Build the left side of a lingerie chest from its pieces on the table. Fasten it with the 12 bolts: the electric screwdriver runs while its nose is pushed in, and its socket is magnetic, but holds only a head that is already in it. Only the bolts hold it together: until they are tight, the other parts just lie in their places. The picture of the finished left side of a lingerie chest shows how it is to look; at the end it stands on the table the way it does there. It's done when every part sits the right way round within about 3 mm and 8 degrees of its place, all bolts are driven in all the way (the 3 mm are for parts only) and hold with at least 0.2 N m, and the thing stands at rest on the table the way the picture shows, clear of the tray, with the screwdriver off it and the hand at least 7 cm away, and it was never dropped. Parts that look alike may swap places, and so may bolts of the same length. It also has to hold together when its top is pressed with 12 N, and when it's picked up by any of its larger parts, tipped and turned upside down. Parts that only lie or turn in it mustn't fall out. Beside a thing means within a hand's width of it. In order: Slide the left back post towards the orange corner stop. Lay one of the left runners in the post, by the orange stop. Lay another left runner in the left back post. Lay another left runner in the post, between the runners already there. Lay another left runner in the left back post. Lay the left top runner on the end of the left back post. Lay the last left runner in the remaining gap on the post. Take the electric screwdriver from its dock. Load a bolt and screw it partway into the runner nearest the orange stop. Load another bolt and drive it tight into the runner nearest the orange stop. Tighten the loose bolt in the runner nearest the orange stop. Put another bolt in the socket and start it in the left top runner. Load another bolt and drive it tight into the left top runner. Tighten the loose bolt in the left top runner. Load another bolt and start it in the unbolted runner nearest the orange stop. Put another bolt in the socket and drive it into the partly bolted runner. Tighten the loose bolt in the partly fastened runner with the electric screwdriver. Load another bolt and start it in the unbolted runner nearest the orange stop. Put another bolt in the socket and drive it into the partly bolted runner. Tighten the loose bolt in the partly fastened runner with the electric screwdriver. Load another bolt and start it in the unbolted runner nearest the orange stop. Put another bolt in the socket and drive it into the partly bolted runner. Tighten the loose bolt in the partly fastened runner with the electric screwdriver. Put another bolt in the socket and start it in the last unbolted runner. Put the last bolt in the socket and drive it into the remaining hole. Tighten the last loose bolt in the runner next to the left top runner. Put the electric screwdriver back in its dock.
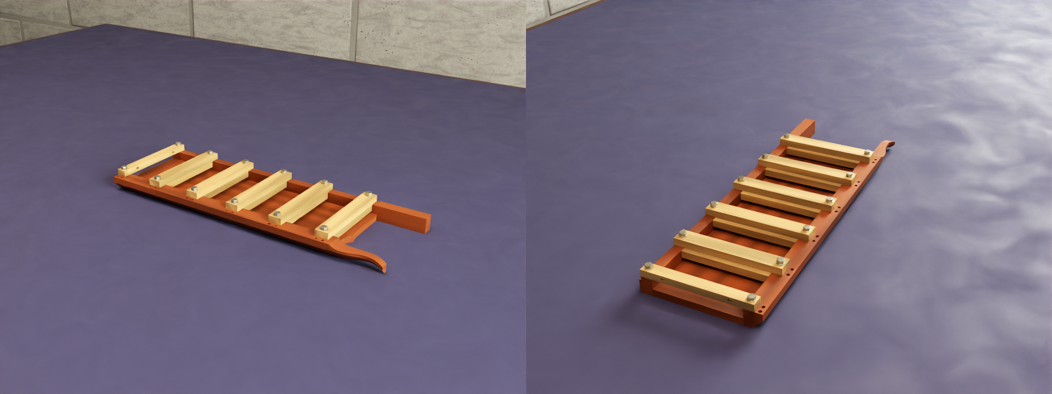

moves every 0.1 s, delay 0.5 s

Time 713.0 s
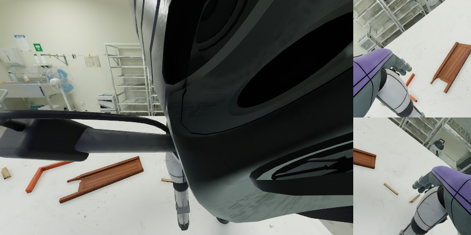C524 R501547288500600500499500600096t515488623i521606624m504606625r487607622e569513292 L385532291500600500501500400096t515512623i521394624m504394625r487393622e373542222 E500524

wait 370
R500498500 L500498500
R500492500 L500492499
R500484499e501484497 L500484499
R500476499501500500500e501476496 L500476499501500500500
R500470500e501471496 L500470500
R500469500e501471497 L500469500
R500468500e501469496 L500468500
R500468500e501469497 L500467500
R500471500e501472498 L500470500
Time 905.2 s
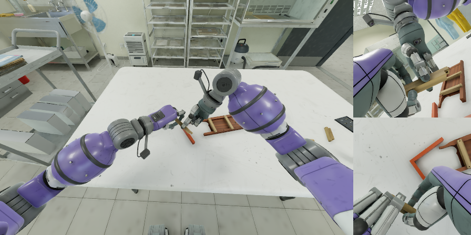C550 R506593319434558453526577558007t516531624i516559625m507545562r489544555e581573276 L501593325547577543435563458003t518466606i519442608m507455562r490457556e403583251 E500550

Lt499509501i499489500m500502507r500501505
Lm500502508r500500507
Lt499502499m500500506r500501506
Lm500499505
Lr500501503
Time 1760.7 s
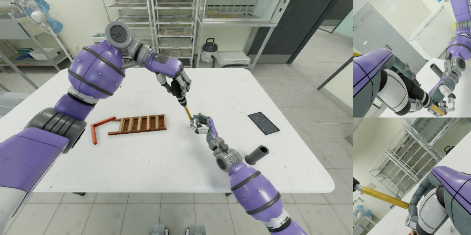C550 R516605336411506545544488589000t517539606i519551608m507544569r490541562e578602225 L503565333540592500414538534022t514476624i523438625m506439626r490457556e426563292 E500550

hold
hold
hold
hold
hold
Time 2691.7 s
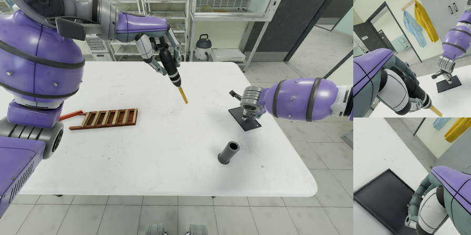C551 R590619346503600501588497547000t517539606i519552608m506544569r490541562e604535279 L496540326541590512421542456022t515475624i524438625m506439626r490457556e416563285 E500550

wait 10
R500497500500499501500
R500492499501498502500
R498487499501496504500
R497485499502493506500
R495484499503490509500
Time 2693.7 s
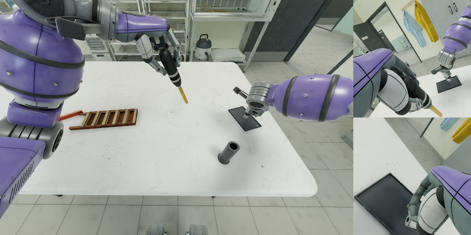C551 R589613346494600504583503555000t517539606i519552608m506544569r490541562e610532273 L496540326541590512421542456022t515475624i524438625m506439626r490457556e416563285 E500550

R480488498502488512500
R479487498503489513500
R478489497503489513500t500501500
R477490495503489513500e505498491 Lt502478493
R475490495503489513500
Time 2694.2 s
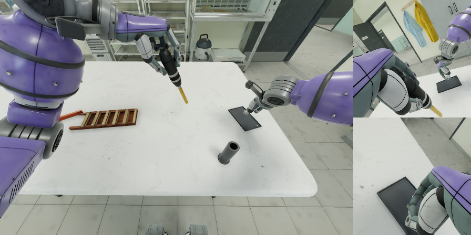C551 R581606345473596505568515572000t517539606i519552608m506544569r490541562e616531264 L496540326541590512421542456022t515475624i524438625m506439626r490457556e416563286 E500550

R475490496503489512500
R473491496503489513500
R472493495503489513500 Li498510497
R471493495503490513500
R471493495503490513500
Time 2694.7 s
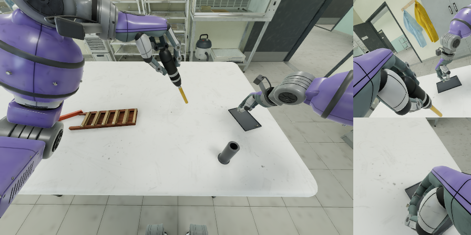C551 R568600343452588502548524585000t518539606i519552608m506544569r490541562e619530259 L496540326541590512421542456022t516475624i524437625m506439626r490457556e416563286 E500550

R471492495503491514500
R468491495504490514500e497503505
R467492495504491514500
R465492494504491514500
R464493491504492514500
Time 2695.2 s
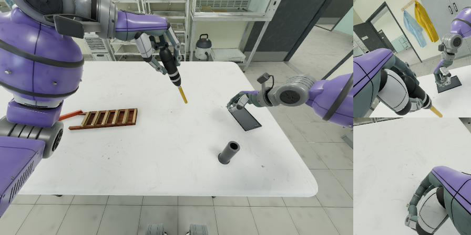C551 R554595340435576496527527592000t518539606i519552608m506544569r490541562e619531258 L496539326541590512421542456022t516475624i524437625m506439626r490457556e416563286 E500550

R463491490505492514500
R462492490505492514500
R462493491505493514500
R464494492505495512500
R468495494505496510500
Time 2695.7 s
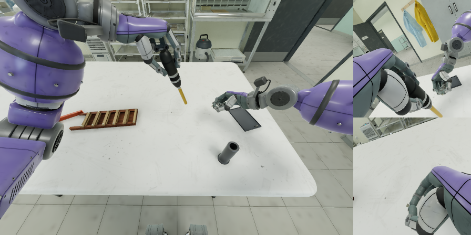C551 R534591337419557488503524597000t518539606i519552607m506544569r490541562e617536262 L496541326541590512421542456022t516475624i524437625m506439626r490457556e416563285 E500550

R473495495504497507500e493510510
R480497496
R488497497
Lt501478494
hold
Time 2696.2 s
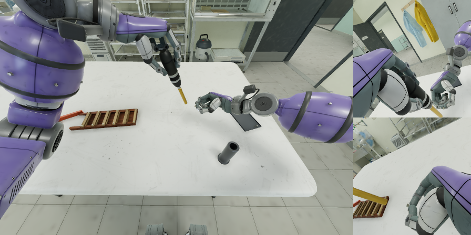C551 R517587333410541483489515598000t518539606i519552607m506544569r490541562e614544265 L496540326541590512421542456022t516475624i524437625m506439626r490457556e416563285 E500550

R500501500
hold
hold
hold
hold
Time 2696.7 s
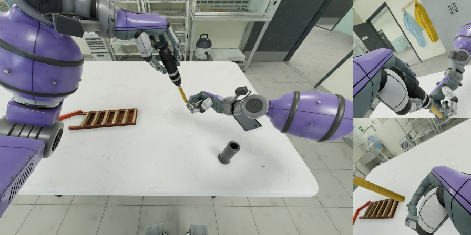C551 R510584331409537482486512598000t518539606i519552607m506544569r490541562e612544269 L496539326541590512421542456022t516475624i524438625m506439626r490457556e416562286 E500550

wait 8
R500499500
R500497502505501500500
R501495504510503499500
R501494503509503499500
R500493502
R500496500
hold
R500500500
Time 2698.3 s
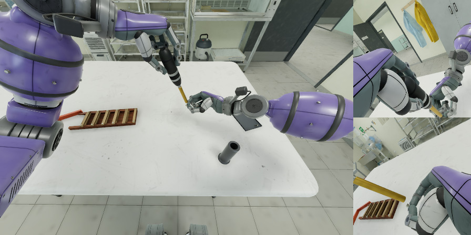C551 R510584332409538485487508599000t518539606i519552607m506544569r490541562e612542269 L496539326541590512421542456022t515475624i524438625m506439626r490457556e416563286 E500550

hold
hold
hold
hold
hold
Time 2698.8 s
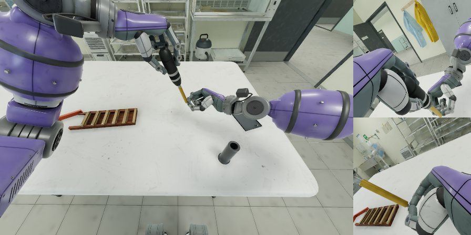C551 R510581333409540489489502599000t518539606i519552607m506544569r490541562e612539270 L496539326541590512421542456022t515475624i524438625m506439626r490457556e416563286 E500550

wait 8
R500500500500499500500
R500501500500498500500
R500500500
hold
hold
hold
Rt499502499
hold
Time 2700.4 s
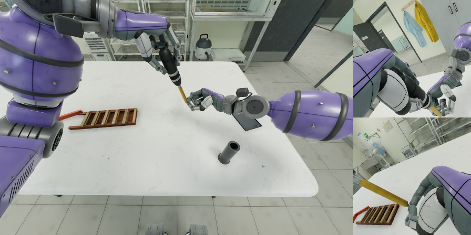C551 R510582333409540488488502599000t518539606i519552607m506544569r490541562e612542269 L496539326541590512421542456022t515475624i524438625m506439626r490457556e416563286 E500550

hold
hold
hold
hold
hold
hold
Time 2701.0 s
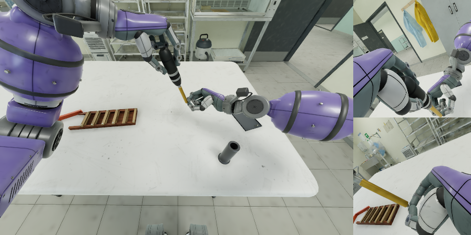C551 R510582333409540488488502599000t517539606i519552608m506544569r490541562e612542269 L496539326541590512421542456022t515475624i524438625m506439626r490457556e416563286 E500550

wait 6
Rt501501499
hold
hold
R501500500
R501501500
R501501500
hold
hold
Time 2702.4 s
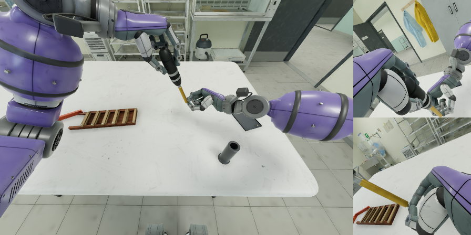C551 R510582333409540488488502599000t518539606i519552608m506544569r490541562e612542269 L496539326541590512421542456022t515475624i524438625m506439626r490457556e416563286 E500550

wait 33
R499500500502502502500
R499500500504503504500
R499500500
R500499501
hold
R500499500
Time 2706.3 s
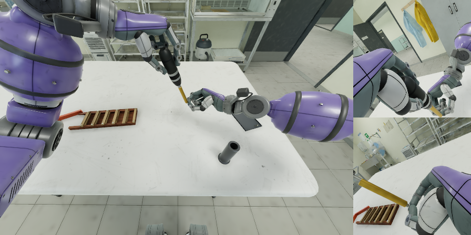C551 R510582333409540488488502599000t518539606i519552608m506544569r490541562e612543268 L496539326541590512421542456022t515475624i524438625m506439626r490457556e416563286 E500550

R501499499
R501498498
hold
hold
hold
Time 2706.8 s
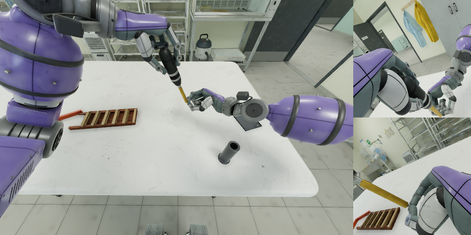C551 R509581333407537492490498599000t518539606i519552608m506544569r490541562e612545268 L496539326541590512421542456022t515475624i524438625m506439626r490457556e416563286 E500550

hold
hold
hold
hold
hold
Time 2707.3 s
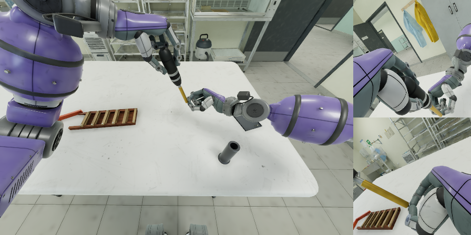C551 R510581333407537492490498599000t518539606i519552608m506544569r490541562e612544267 L496539326541590512421542456022t515475624i524438625m506439626r490457556e416563286 E500550

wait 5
R499500500501499501500
R499500499502498503500
R498501499503498505500
R499501500504498506500
R499501501505497508500
R499501502506496510500
R499501502508496512500t499502499
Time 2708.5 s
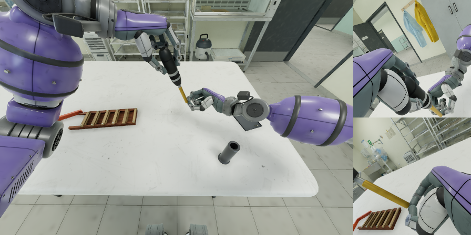C551 R509581332407535491489497599000t518539606i519552608m506544569r490541562e612550265 L496539326541590512421542456022t515475624i524438625m506439626r490457556e416562286 E500550

R499500502508496512500
R499500501507496512500
R499499501505497508500
R499500500
hold
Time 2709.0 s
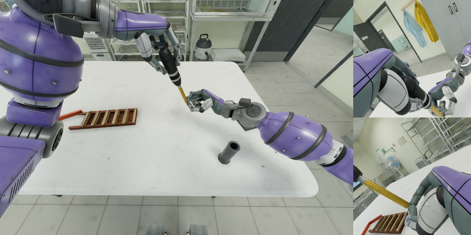C551 R509581333403523488484485598000t518539606i519552608m506544569r490541562e605574257 L496539326541590512421542456022t515475624i524438625m506439626r490457556e416563286 E500550

hold
hold
hold
Rt501501499
hold
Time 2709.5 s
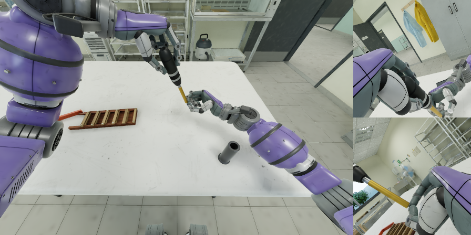C551 R508580333402513485482476596000t517539606i519552608m506544569r490541562e597585253 L496539326541590512421542456022t515475624i524438625m506439626r490457556e416562286 E500550

hold
hold
Rt500502500
hold
hold
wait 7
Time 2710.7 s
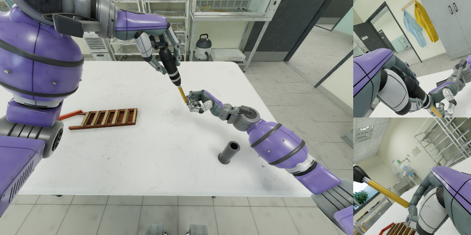C551 R508580333402513485482476596000t517539607i519552608m506544569r490541562e597585253 L496539326541590512421542456022t515475624i524438625m506439626r490457556e416562286 E500550

hold
hold
Lt500478494
hold
hold
hold
Lt502477494
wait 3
Lt503478493
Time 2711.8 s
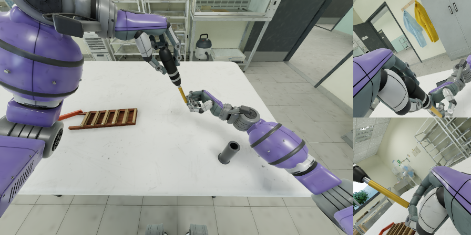C551 R508580333402513485482476596000t517539607i519552608m506544569r490541562e597585253 L496539326541590512421542456022t514475624i524438625m506439626r490457556e416562286 E500550

hold
hold
hold
hold
hold
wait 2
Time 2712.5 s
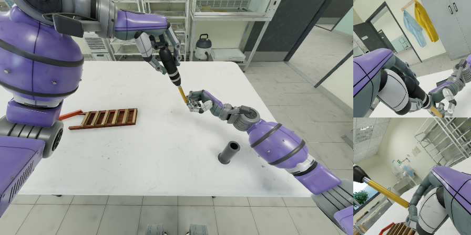C551 R508580333402513485482476596000t517539607i519552608m506544569r490541562e597585253 L496539326541590512420542456022t515475624i524438625m506439626r490457556e416562286 E500550

hold
hold
hold
Rt501502499
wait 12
Rt500501499i500499500
Rt500501500i500499500
Rt500499500i500501500
Rt500498500i500502500
Rt500497500i500503500
Rt500494500i499507500m500500501r500500501
Ri499508500m500500502r500499502
Rm500500502r500499503
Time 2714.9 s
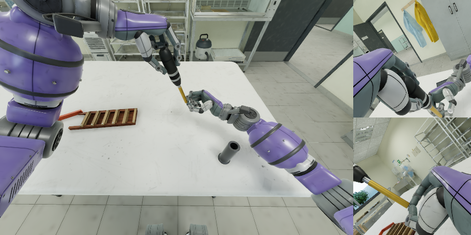C551 R508580333402513485482476596000t518539607i519552608m506544569r490541562e597585253 L496539326541590512421542456022t515475624i524438625m506439626r490457556e416562286 E500550

Rm500500502 Lm500511496
Rm500500502r500500502
Rt500496500i499504500m500500502
Rm500500502 L499498499m499511495
hold
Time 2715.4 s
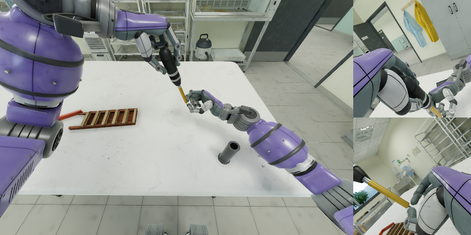C551 R508580333402513485482476596004t518533606i518560608m506544571r490541564e597585253 L496539326541590512421542456022t515475624i524438625m506439626r490457556e416563286 E500550

hold
R501500500 L500498499
R503500500 L499496499
R506500501 L497493498
R510499501 L496490498
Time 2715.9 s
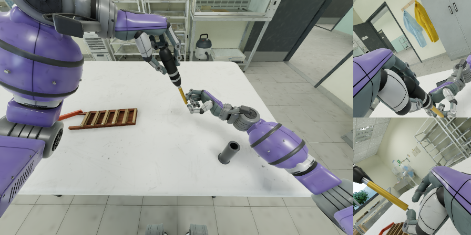C551 R508580333402513485482476596010t518529606i517565608m506544574r490540566e597585253 L496539326541590512421542456022t515475624i524438625m506438626r490457556e416562286 E500550

R507499503500500499500 L492491498
R495501508499499497500 L485499499
R480503513498498494500 L474509501
R470504518497497491500 L464515504
R464504521496496487500 L457517504
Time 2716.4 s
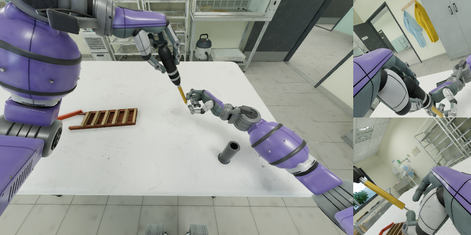C551 R509580333402513485482476596011t518529606i517565608m506544574r490540566e598585253 L495538325541590512420542456022t515475624i524438625m506439626r490457556e416562286 E500550

R460503522496496485500e487468548 L454517503
R460503523496496484500 L451517502
R461504522496496485500 L450517502501500500500
R464505521496496486500 L450517503
R469504518497497488500 L451516503
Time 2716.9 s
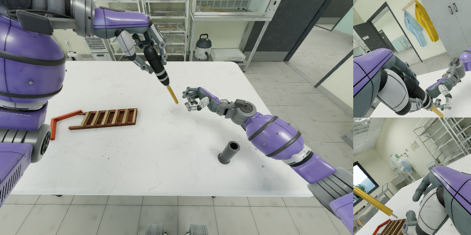C551 R502582339404522481477482595011t518529606i517565608m506544574r490540566e594579266 L483540326541590513421542456022t515475624i524438625m506439626r490457556e407564278 E500550

R475503515498498491500 L452515503
R480501511499499494500 L453515503e491503483
R485500507499499496500 L452517505
R492500504 L453520506
L455522506500500501500
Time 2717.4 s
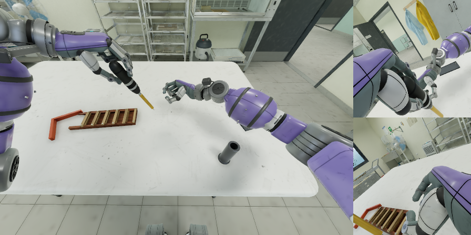C551 R483585350414543471466496594011t518529606i517565608m506544574r490540566e581565286 L458549327542590514421543457022t515475624i524438625m506439626r490457556e396568264 E500550

L461524504
L469526503
L480527502
L490523501501500500500m500512495
L496518500
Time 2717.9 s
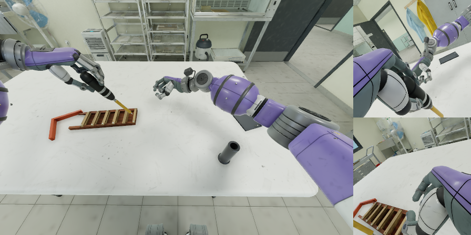C551 R475586354419549468464501593011t518529606i517565608m506544574r490540566e574562291 L433558330542590513421543457022t515475624i524438625m506439626r490457556e392569256 E500550

L499511499
L500505499
hold
hold
hold
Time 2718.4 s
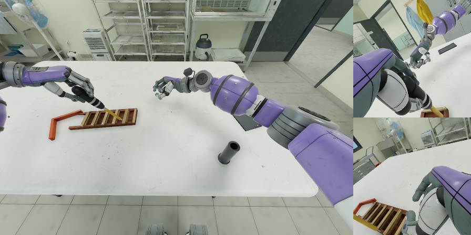C551 R475586354419549468464501593011t518529606i517565608m506544574r490540566e574562291 L421571331542590514421544458022t515475624i524438625m506439626r490457556e392572252 E500550

hold
hold
hold
hold
hold
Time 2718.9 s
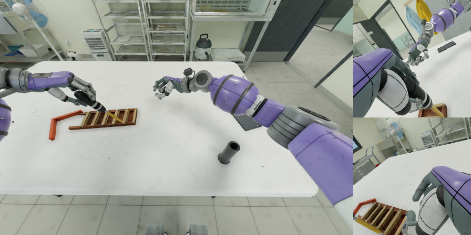C551 R475586354419549468464500593011t518529606i517565608m506544574r490540566e574562291 L421573331541590514421543457022t516475624i524438625m507439626r490457556e392573252 E500550

hold
Lm499512494
Lt502478494
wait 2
Lm499511495
hold
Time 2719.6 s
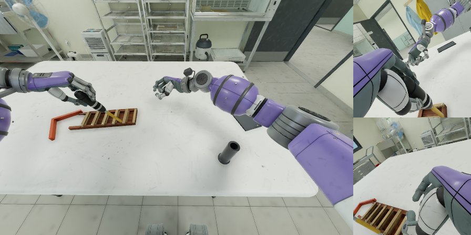C551 R475586354419549468464501593011t518529606i517565608m506544574r490540566e574562291 L421573330541590514421543457022t516475624i524438625m507439626r490457556e392573252 E500550

hold
Lt501478494
hold
hold
hold
